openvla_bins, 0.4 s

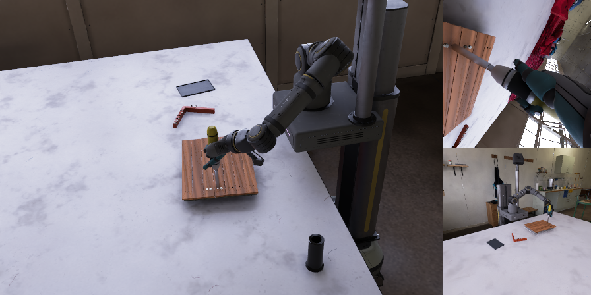R -34 -1 1481, -26 -13 96, -92 34 -20, 0, tips 57 80 65, 17 26 65, 4 23 52. Base. Camera 1802, -6 -80 -59

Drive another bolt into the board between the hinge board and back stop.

128 128 128 128 128 128 0 128 128 128 128 128 128 128 128 128 128 128 128
